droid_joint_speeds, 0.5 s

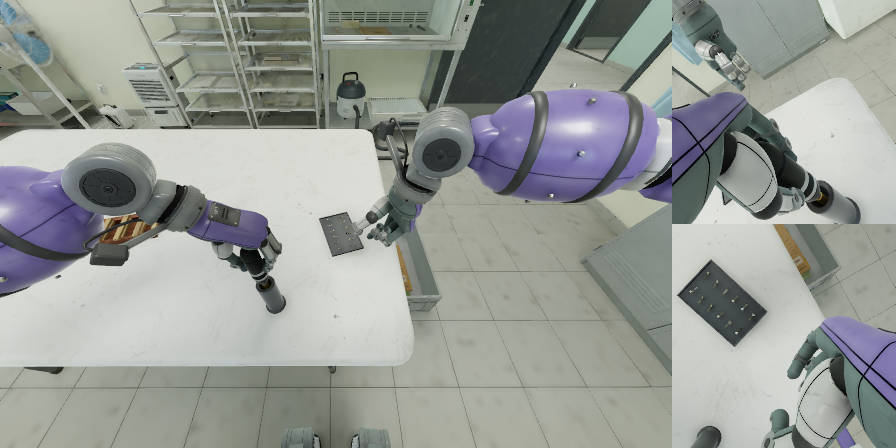R joints 117 45 -98 116 91 -71 134, 427 -49 950, -26 71 -66, 36 -56 -74, 22, tips 17 21 106, 17 72 107, 7 44 74, -10 40 66. L joints 71 65 -47 129 92 -67 -27, 368 143 950, 0 0 -100, -16 99 0, 22, tips 15 -25 124, 23 -63 125, 7 -61 126, -10 -43 56. Torso joints 428. Base. Head 0 50. Camera 165 0 1306, 64 0 -77, 0 -100 0

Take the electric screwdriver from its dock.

[0.00, 0.00, 0.00, 0.00, 0.00, 0.00, 0.00, 0.77, 0.000, 0.000, 0.000, 0.000, 0.000, 0.000, 0.000, 0.000, 0.000, 0.000, 0.000, 0.000, 0.34, -0.06, 0.18, -0.01, 0.30, -0.32, 0.19, 0.92, 0.000, 0.000, 0.000, 0.000, 0.000, 0.000, 0.000, 0.000, 0.000, 0.000, 0.000, 0.000, 0.000, 0.000, 0.000, 0.000, 0.00, 0.00]
